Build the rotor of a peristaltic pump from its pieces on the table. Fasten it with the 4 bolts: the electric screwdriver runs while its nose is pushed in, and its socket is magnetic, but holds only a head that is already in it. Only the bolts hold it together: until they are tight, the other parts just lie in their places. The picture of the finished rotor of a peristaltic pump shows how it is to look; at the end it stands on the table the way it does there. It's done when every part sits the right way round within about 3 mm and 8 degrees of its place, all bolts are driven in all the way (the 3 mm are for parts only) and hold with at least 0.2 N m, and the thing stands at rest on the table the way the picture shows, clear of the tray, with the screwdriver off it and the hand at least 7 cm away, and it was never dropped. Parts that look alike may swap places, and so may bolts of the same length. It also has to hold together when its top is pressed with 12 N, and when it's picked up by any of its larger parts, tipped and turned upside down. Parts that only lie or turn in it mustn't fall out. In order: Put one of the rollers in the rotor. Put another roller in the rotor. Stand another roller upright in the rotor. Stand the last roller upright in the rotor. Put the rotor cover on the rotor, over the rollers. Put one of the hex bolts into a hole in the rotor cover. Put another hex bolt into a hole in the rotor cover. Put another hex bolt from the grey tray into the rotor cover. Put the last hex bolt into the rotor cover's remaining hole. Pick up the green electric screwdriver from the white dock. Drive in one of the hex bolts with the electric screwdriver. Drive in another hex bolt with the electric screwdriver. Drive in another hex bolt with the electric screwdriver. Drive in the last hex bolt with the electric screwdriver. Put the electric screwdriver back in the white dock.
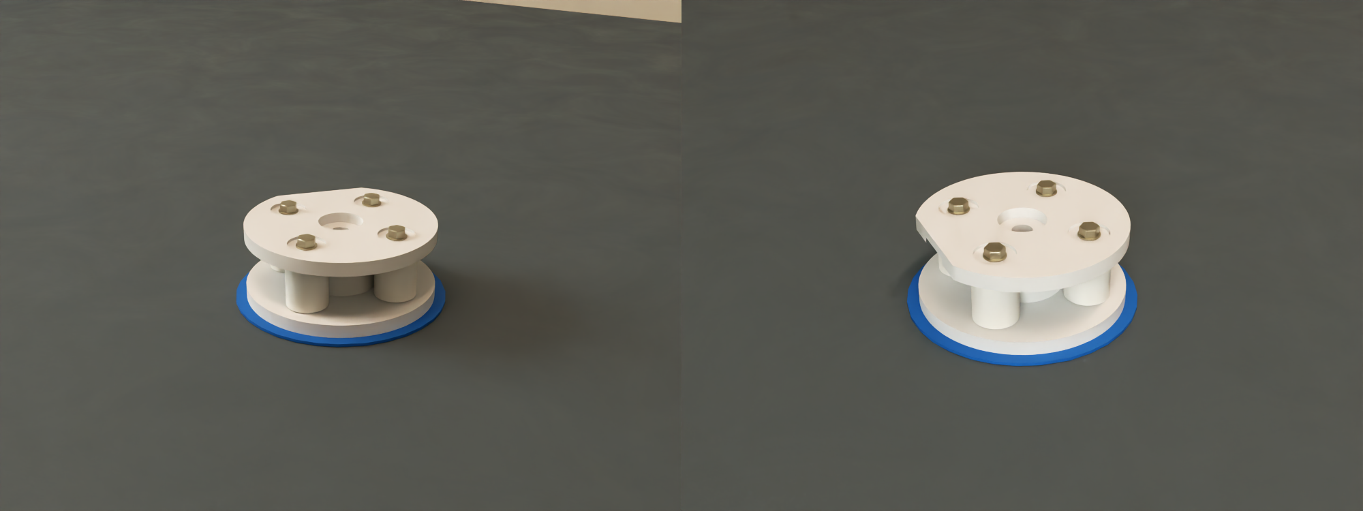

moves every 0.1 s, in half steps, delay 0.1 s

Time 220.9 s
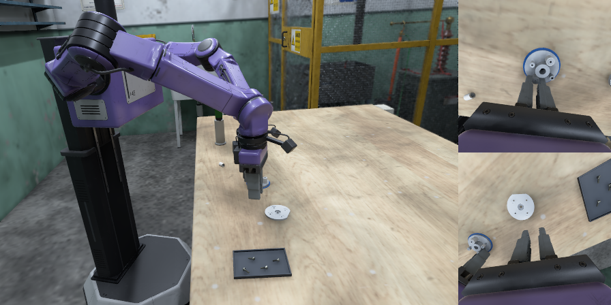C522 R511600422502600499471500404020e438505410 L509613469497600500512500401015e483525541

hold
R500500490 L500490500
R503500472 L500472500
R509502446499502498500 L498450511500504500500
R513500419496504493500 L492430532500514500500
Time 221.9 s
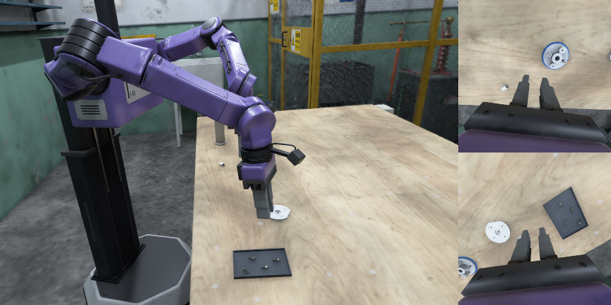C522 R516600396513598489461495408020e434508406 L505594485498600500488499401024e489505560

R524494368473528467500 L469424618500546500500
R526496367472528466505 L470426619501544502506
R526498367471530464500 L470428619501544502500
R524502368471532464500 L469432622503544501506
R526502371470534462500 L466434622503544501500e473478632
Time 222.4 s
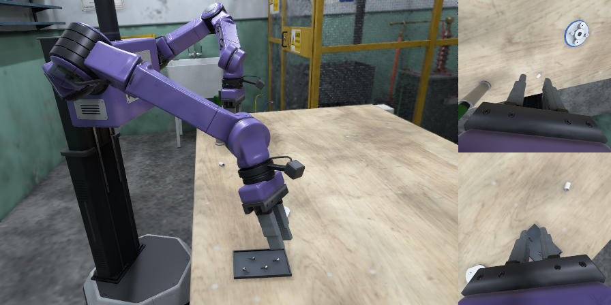C522 R521599369530589467441490420025e433510404 L499579509498600500458499409041e488494587

R526504371468534459504 L466438622503544501506
R525506372465536459500e542536522 L466440622501544502500
R523512376464536457500 L469442625500546500506
R522518389466536457500 L467444626502548499500
R519526414469530461500 L467444626502550499504
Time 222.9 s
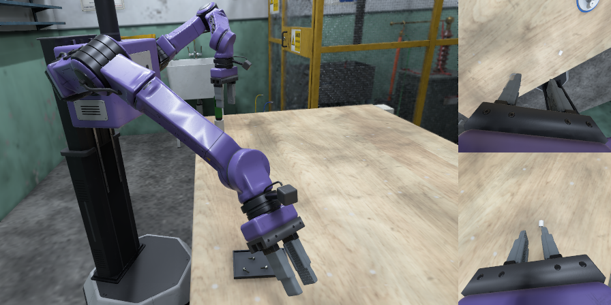C522 R525601346540571442422492438029e439515407 L493567531499600500435499424053e481493609

R514532445477524470500 L463446624503552501500
R510532472484514480500 L466456617503554501500
R505520489492508488500 L468472606503556501500
R503510498 L477498583503546501500
L486522551501530502500
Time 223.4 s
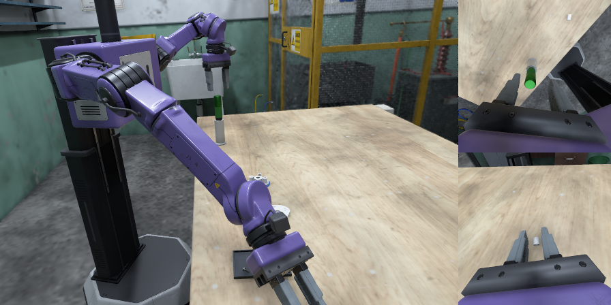C522 R527607336542556428414499450029e446529413 L486558556501600500410500456057e464503637

L494532523
L499526506
hold
hold
hold
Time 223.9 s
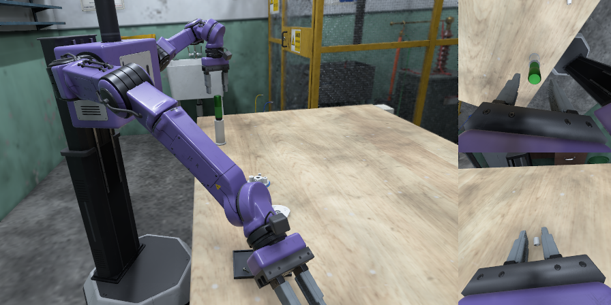C522 R527607336542555428414499450029e446529413 L486563559500600500408500461057e463507640

hold
hold
hold
hold
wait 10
R500500500500500500495
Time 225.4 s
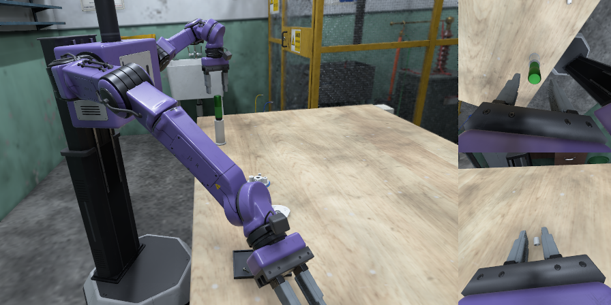C522 R527607336542555428414499450029e446529413 L486563559500600500408500461057e463507640

R500504500
R500512500
R500522500
R498526501500502500500
R498526501
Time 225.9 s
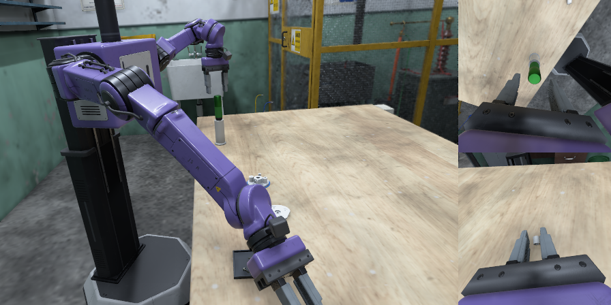C522 R527610336541555428414499450024e447531413 L486563559500600500408500461057e463507640

R498520501500502500503
R501514502
R501508502500500500495
hold
R500502500
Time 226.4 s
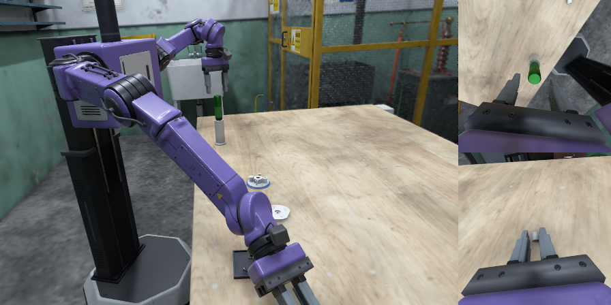C522 R527613337541556428413499450022e448534414 L486563559500600500408500461057e463507640

hold
R499500498500500500486
hold
hold
hold
R500500500
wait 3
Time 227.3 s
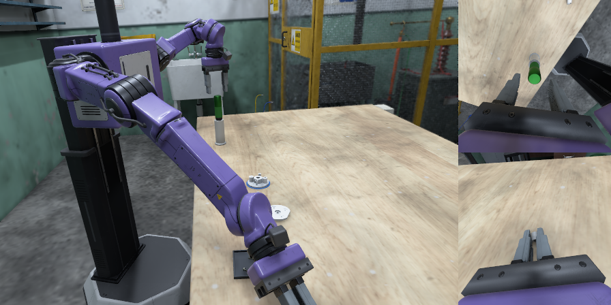C522 R527613336541555428413499450013e448535414 L486563559500600500408500461057e463507640

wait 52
R499496503501498502500
R499484513508496504500
R497472528518494512500e481446479
R495468554535486523500 Le504502499
R496468583548478532500
R494476613556464540500
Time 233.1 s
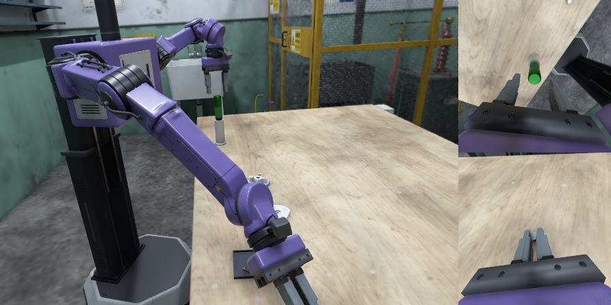C522 R527609340540563433415499448013e445528412 L486562559500600500408500461057e464506640

R495476636558456543500
R495480646554448543500
R493484647546446544500
R492488645537444540500
R491492644529442539500
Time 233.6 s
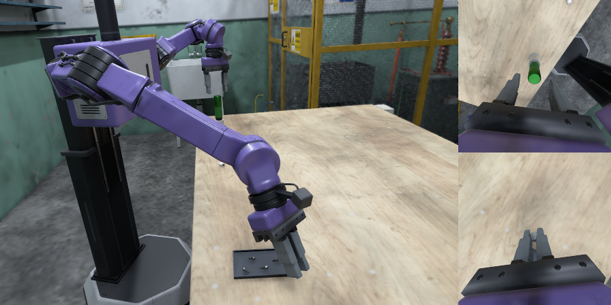C522 R525605367529592475436499423013e437519405 L486563559500600500408500461057e464507640

R490494642522440536500e510498508
R490494642517440532500
R488494643513440530500
R489494645509438528500
R492494645505438525500
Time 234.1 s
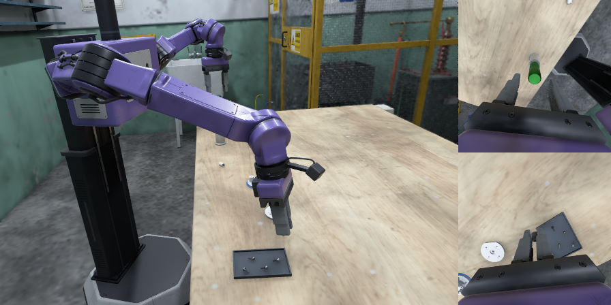C522 R524603396513599496472500404013e440517407 L486563559500600500408500461057e464507640

R492494645504436524500
R491496644501436523500
R489496645500436522500e539496544
R488500643496438519500
R490502642495440518500
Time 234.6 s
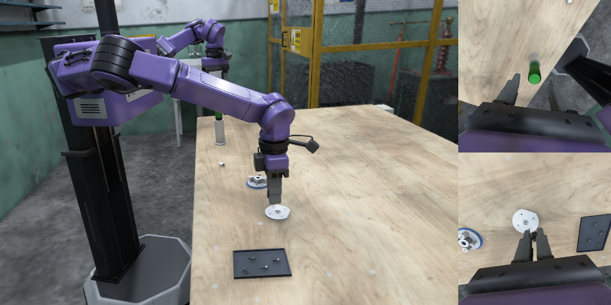C522 R522602425497600499517500401013e447515415 L486563559500600500408500461057e464508640

R490500639495440518500
R492502638493440519500
R490504635492442520500
R490506632487446521500
R490510625485452520500e551518596
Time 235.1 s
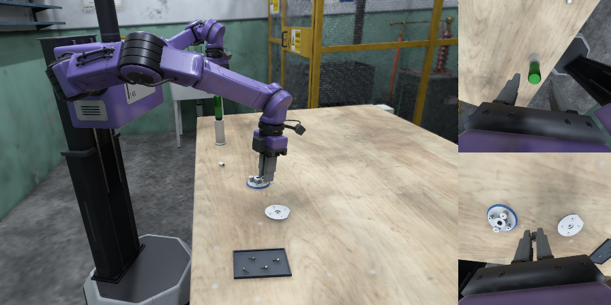C522 R520602453486599491556500417013e458515430 L486563559500600500408500461057e464508640

R492514609483458518500
R492522585484468516500
R495524557489478512500
R497518531493488507500
hold
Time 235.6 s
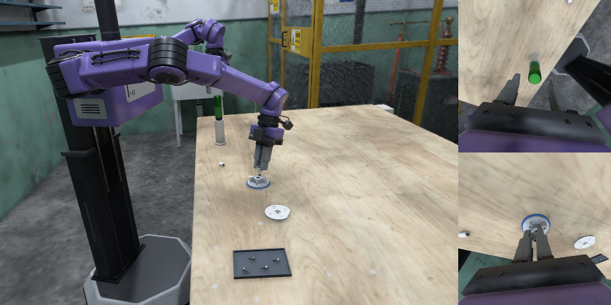C522 R519606472478595476575501434013e464520447 L486563560500600500408500461057e464507640

hold
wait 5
R499500498
hold
hold
R500500500
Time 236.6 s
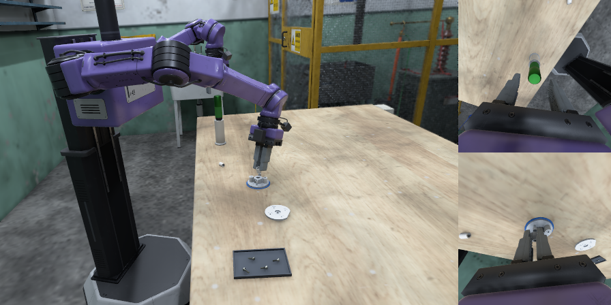C522 R519607473478594475576501435013e465520447 L486563559500600500408500461057e464507640

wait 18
R502502499
R502504499
R501506497
hold
R499506498
R500506500
R500508500
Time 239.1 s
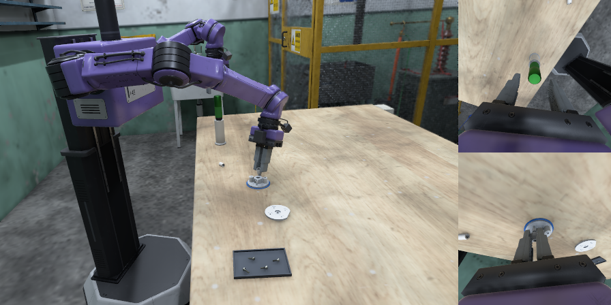C522 R519608473478594475576501435013e465521447 L486563559500600500408500461057e464507640

R501506502
R501504502
R502504503
R503504505
R506504506
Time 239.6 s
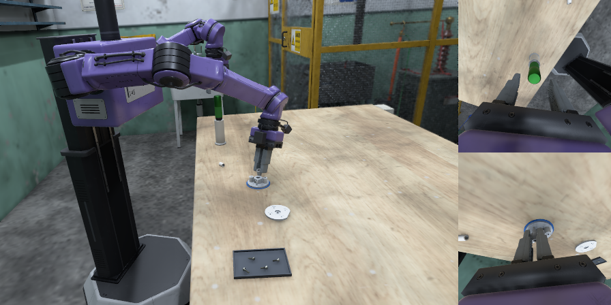C522 R519608473478594475576501435013e465522448 L486562559500600500408500461057e464507640

R506504506
R506504506497500502500
R505506504486500512500
R502508503477500520500
R501510502474500522500
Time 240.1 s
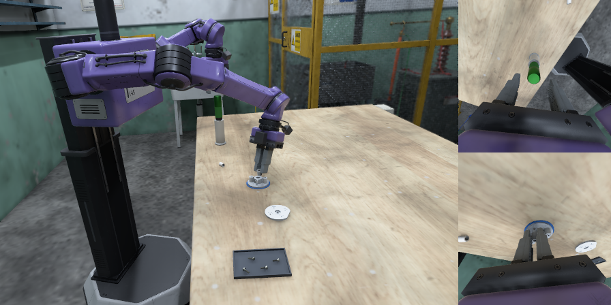C522 R519609473475593473576501435013e466524451 L485562559500600500408500461057e464507640

R500510500476498518500
R500510500
R500512500493500504504
R499514498
R499516498
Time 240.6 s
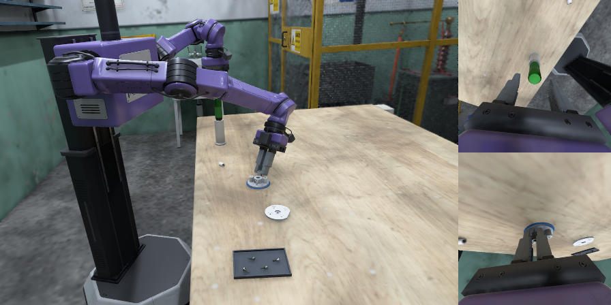C522 R520611473465585460576501435013e466534465 L486563559500600500408500461057e464507640

hold
hold
hold
hold
hold
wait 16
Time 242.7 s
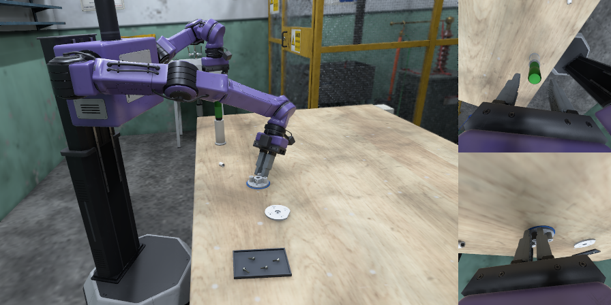C522 R519613473465585460576501434013e466535465 L486563559500600500408500461057e464507640

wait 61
R499502498500500500514
R499502498500500500507
hold
hold
R499488498
R497468499
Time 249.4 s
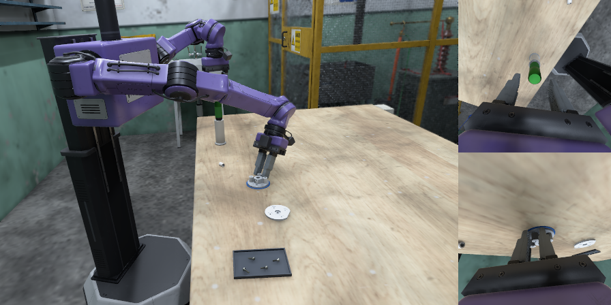C522 R519613473465585460576501435020e466535465 L486563559500600500408500461057e464507640

R496454501506502491500
R493450504516506474500
R488456508527512458500e481390375
R485464513540518442500
R479470519548522431500
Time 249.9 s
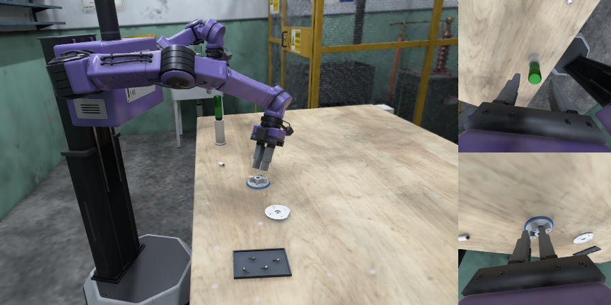C522 R518605474476592469573495432020e464517448 L486563559500600500408500461057e464507640

R478474525554526427500
R474478530556532426500e417446363
R471482532558536429500
R466486535560542435505e421484397
R460488537563546443500
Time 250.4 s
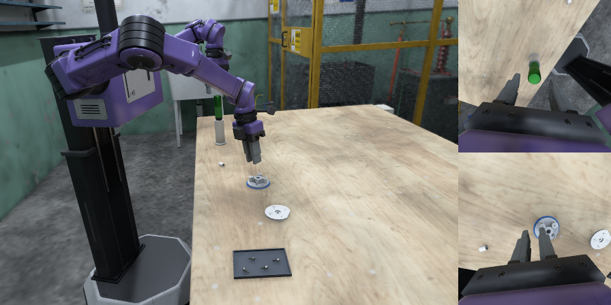C522 R514601478523597503552490415020e449506421 L486563559500600500408500461057e464508640

R456492542563552450500e436546413
R453494544564556459500
R454496546561564466500
R455494545560570474500
R455498545553578481503e493618483
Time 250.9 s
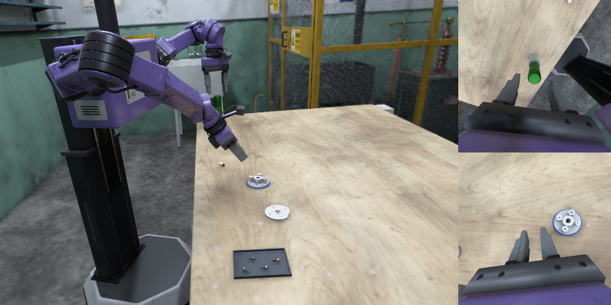C522 R504600486558578525517518403025e438520406 L486563559500600500408500461057e463508640

R456500542543586488500 Le502494499
R455506540528592495500e560602556
R459506540507594500500
R458514538486592505500e601594639
R463516535463584506500
